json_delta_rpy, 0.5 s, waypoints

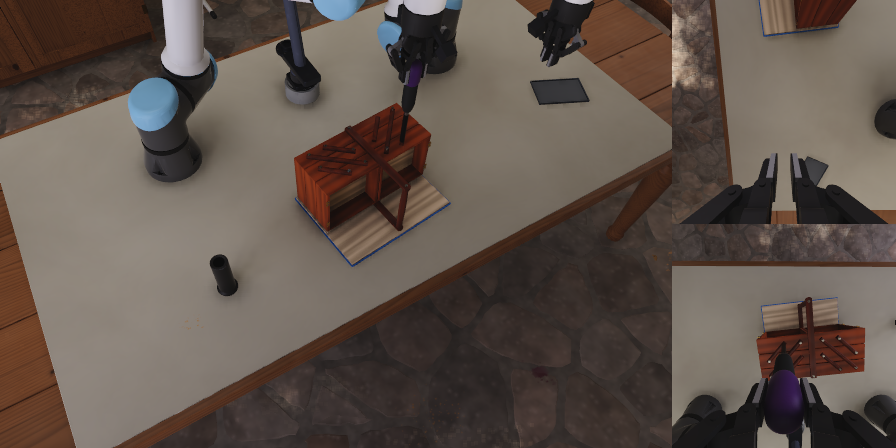R 428 48 386, 0 0 -100, 0 -100 0, 34. L 477 392 322, 0 1 -100, -100 0 0, 14. Camera 1093 -509 1119, -48 27 -83, 49 87 0

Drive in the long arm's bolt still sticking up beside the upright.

{"right": {"position": {"x": 3.1, "y": -30.4, "z": 22.1}, "rotation": {"roll": 0.2, "pitch": 0.3, "yaw": 0.0}, "grip": 0.29}, "left": {"position": {"x": 0.0, "y": 0.1, "z": 0.1}}}
